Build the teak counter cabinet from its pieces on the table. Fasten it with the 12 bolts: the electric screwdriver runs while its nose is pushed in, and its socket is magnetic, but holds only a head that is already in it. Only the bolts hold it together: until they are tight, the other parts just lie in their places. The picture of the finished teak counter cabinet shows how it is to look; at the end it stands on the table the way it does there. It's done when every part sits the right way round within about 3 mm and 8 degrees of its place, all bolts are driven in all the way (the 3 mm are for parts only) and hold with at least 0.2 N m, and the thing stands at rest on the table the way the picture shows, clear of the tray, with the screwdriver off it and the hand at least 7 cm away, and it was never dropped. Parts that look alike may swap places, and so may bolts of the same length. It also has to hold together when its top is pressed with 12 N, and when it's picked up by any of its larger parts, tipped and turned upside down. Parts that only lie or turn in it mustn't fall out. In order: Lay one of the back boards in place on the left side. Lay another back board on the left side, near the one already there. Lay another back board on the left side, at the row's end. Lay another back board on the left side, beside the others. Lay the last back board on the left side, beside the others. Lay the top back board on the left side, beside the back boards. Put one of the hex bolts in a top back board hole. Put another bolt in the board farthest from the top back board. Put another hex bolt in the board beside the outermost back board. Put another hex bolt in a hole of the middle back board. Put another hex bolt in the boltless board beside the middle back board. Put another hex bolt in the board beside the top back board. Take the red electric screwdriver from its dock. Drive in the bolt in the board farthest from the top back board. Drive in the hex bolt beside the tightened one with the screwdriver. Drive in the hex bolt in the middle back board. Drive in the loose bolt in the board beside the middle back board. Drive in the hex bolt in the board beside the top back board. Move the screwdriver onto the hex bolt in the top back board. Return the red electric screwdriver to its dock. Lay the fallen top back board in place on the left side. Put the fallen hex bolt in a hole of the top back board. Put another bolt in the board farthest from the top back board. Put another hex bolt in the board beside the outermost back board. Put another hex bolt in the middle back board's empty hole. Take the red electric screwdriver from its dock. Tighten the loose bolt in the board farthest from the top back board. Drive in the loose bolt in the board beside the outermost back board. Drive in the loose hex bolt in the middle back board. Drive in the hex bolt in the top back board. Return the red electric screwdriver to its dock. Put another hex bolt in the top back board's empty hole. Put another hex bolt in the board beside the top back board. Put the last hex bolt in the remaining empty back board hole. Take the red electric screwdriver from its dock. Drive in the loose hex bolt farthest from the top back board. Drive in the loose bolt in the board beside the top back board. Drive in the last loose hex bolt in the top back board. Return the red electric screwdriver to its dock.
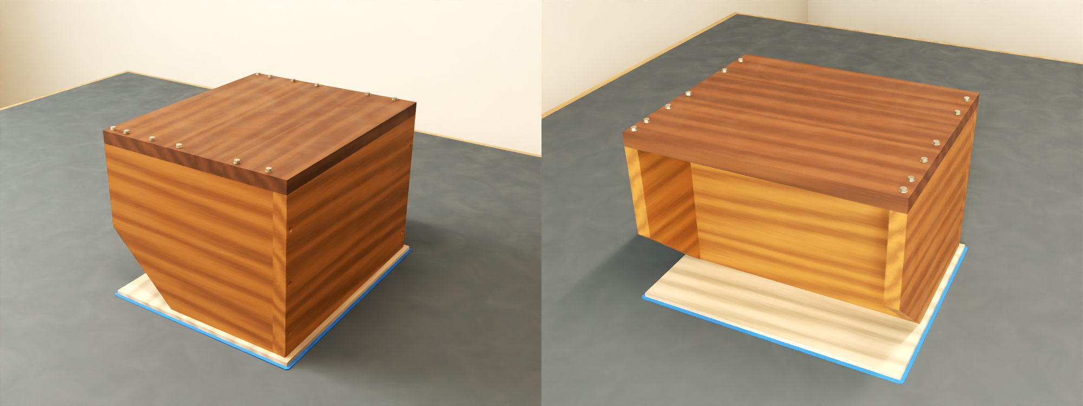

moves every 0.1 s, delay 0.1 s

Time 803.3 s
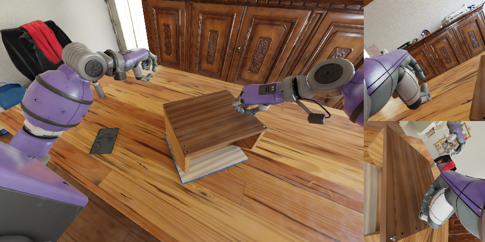C546 R552583339495594535405485526000t518540606i519553608m507543570r490541563e602534250 L475565369535585540461552424002t518466606i518441608m506457574r490460566e407579286 E528546

R496501496484504503500
R497501496485504502500
R497502496485505502500
R497502496485505503500
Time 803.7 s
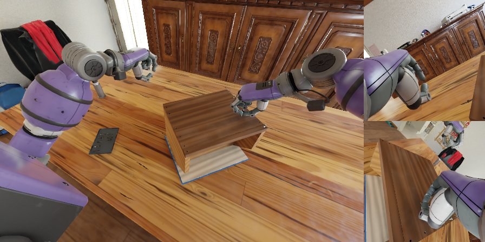C546 R550584337493599512407489536000t518540606i519553608m507543570r490541563e598531255 L475565369535585540461552424002t518466606i518441608m506457574r490460566e407579286 E528546

R497502497486504503500
R496503497487504502500
R497504497488504502500
R498504498491503502500e492500507
